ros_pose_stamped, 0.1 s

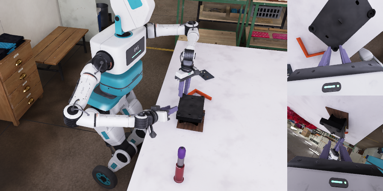R 441 -147 933, 21 93 -31, -93 9 -34, 34. L 417 78 873, -3 -3 -100, -39 -92 4, 34. Base. Camera 853 -1211 1883, -38 70 -61, 88 48 0
right_pose: {position: {x: 0.4412, y: -0.1467, z: 0.9331}, orientation: {x: -0.613, y: 0.526, z: 0.278, w: 0.519}}
right_gripper: {position: 0.0343}
left_pose: {position: {x: 0.4174, y: 0.0784, z: 0.8727}, orientation: {x: 0.980, y: -0.199, z: -0.011, w: 0.017}}
left_gripper: {position: 0.0343}
base: {forward: 0.0000, left: 0.0000, turn_left: 0.000}

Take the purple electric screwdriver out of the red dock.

right_pose: {position: {x: 0.4420, y: -0.1482, z: 0.9327}, orientation: {x: -0.616, y: 0.529, z: 0.275, w: 0.514}}
left_pose: {position: {x: 0.4175, y: 0.0784, z: 0.8756}, orientation: {x: 0.980, y: -0.199, z: -0.012, w: 0.017}}
